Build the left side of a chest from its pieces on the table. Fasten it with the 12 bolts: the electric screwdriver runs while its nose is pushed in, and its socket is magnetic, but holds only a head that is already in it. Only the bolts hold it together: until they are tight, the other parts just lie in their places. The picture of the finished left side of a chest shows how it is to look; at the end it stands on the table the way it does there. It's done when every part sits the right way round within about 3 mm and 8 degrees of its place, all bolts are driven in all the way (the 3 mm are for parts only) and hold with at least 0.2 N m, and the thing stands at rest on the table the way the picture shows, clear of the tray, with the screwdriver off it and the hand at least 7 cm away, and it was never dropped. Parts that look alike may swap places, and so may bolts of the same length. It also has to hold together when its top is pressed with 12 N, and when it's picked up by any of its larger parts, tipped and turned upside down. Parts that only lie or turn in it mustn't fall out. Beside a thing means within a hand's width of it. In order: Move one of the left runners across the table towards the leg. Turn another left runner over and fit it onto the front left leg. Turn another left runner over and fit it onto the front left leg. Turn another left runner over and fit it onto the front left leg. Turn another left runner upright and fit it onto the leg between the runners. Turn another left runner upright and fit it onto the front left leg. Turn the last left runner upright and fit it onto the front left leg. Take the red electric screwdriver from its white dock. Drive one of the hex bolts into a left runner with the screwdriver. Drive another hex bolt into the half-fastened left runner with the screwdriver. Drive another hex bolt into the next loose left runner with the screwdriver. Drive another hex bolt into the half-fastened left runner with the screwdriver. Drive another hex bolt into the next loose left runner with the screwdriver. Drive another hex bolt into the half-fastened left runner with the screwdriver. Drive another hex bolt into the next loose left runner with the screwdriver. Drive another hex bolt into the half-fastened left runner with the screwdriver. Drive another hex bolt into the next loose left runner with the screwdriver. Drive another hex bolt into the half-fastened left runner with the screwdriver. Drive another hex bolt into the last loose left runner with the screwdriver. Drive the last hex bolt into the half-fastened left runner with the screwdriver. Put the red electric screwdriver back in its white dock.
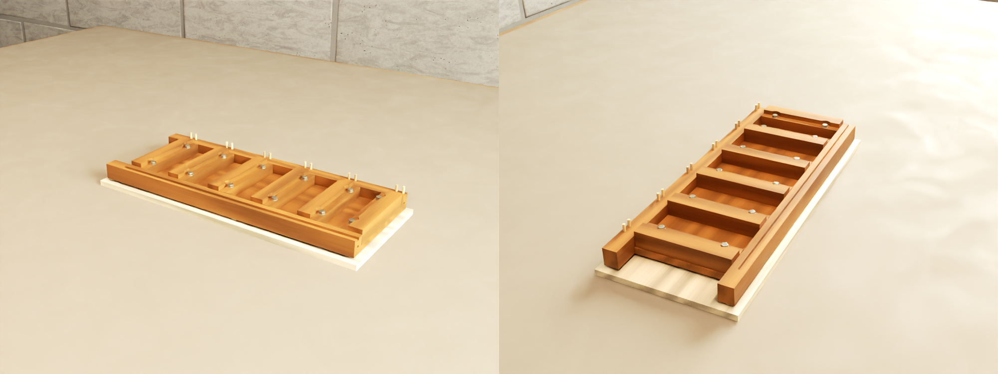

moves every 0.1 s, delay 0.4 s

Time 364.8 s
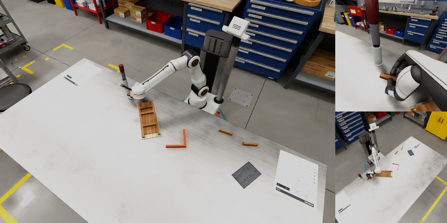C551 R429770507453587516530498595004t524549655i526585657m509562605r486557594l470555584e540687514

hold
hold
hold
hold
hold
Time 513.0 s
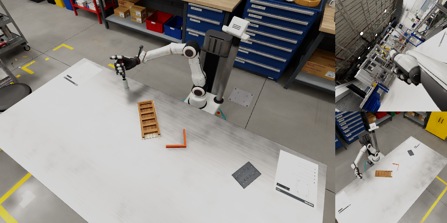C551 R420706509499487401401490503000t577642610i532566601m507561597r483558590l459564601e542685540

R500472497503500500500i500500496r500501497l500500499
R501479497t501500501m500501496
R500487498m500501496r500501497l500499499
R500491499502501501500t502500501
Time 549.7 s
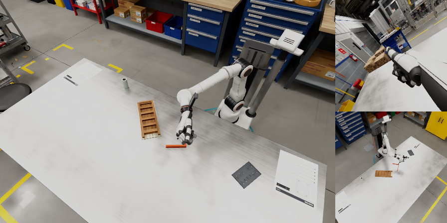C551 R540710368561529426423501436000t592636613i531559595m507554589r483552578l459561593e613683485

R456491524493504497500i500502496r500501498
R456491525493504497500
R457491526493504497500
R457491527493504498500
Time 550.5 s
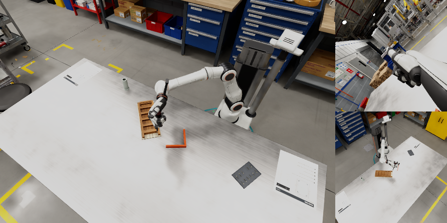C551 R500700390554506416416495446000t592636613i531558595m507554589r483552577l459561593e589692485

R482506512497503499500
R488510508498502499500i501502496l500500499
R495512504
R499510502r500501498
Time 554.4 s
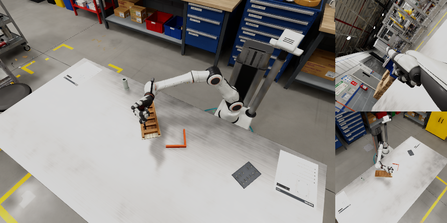C551 R479706402549492413413493452000t592636613i532558595m507554589r483552577l459561592e576700486

R501500500
R501501500
R502502500
R502503501
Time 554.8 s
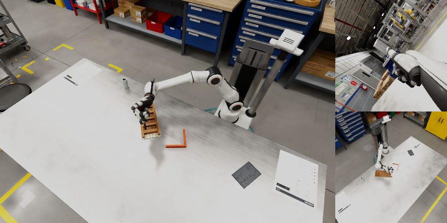C551 R479706402549492413413494452000t592636613i532558595m507554589r483552577l459561592e576700486

R502502500
R501501500
hold
hold
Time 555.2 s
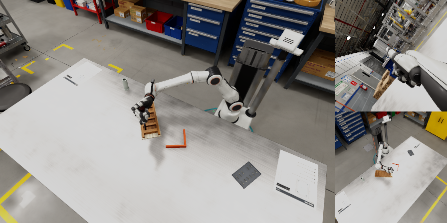C551 R479708402549492413413494452000t592636613i532558595m507554589r483552577l459561592e576700486

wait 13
R502500501
R502502500
R501503500i500502496
R501504499
hold
R501503500
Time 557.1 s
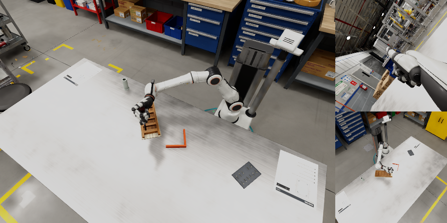C551 R480709402549493413413493452000t592636613i532558595m507554589r483552577l459561592e576700486

R501504500
R501503500
hold
R500503500
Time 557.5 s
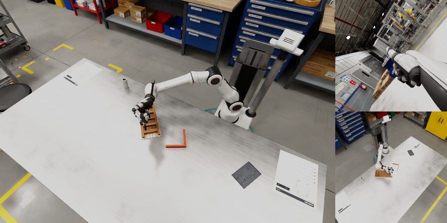C551 R480709402549493413413493452000t592636613i532558594m507554589r484552577l459561592e576700486

hold
hold
R501503500
hold
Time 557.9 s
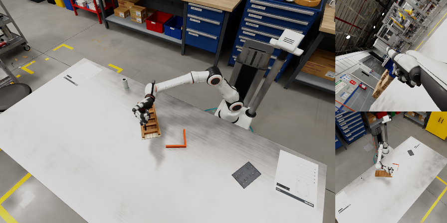C551 R480710402549494413413493452000t592636613i532558594m507554589r484552577l459561592e576700486

hold
R500504501
hold
hold
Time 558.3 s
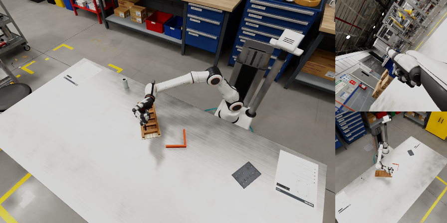C551 R480710402549494413413493452000t592636613i532558594m507554589r484552577l459561592e576700486

hold
hold
hold
hold
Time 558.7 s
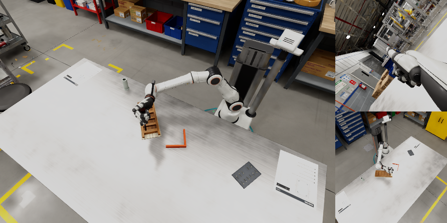C551 R480710402549494413413493452000t592636613i532558594m507554589r484552577l459561592e576700486

R500504500
hold
hold
hold
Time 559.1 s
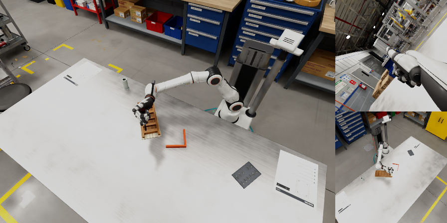C551 R480710402549494413413493452000t592636613i532558594m507554589r484552577l459561592e576700486

hold
hold
hold
R501504501
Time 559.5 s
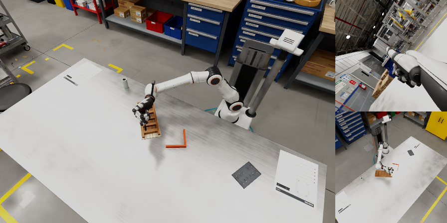C551 R480711402549494413413493452000t592636613i532558594m507554589r484552577l459561592e576700486

hold
R500503500
R500503500
hold
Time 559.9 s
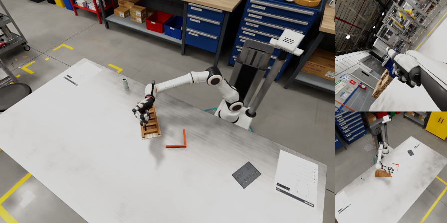C551 R480711402549494413413493452000t592636613i532558594m507554589r484552577l459561592e576700486

hold
R500504500
hold
hold
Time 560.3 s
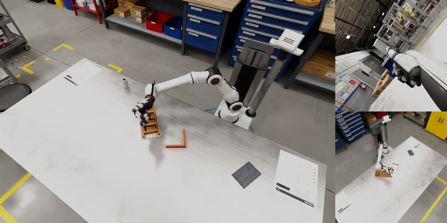C551 R480711402549494413413493452000t592636613i532558594m507554589r484552577l459561592e576700486

hold
hold
hold
hold
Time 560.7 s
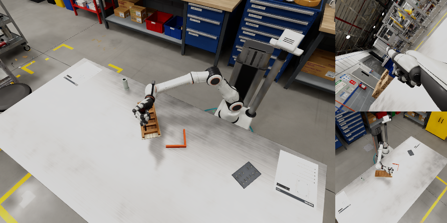C551 R480711402549494413413493452000t592636613i532558594m507554589r484552577l459561592e576700486

R501504501
hold
R500503500
hold
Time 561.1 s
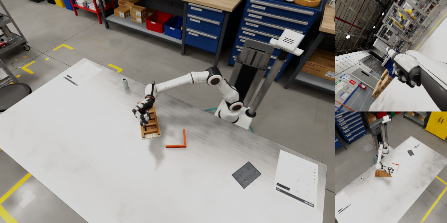C551 R480711402549494413413493452000t592636613i532558594m507554589r484552577l459561592e576700486

Rr500501498
hold
Ri500502496m500503495
Ri500502495r499501498l500500498
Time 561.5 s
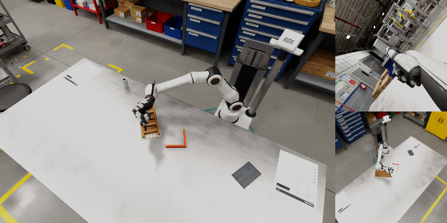C551 R480711402549494413413493452000t592636613i532558594m507554589r484552577l459561592e576700486

hold
hold
Rr500501498
hold
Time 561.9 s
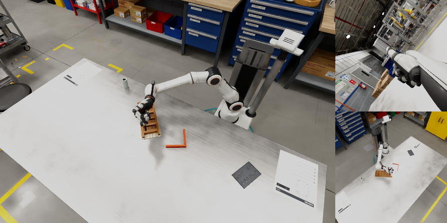C551 R480711402549494413413493451000t592635613i532558594m507554588r484552576l459561592e575701486

hold
hold
Rr500501498
hold
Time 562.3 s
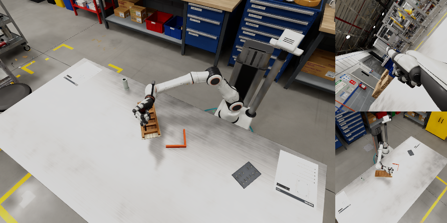C551 R480711402549494413413493452000t592635613i531557594m507553588r483552576l460560592e576701486

hold
hold
hold
hold
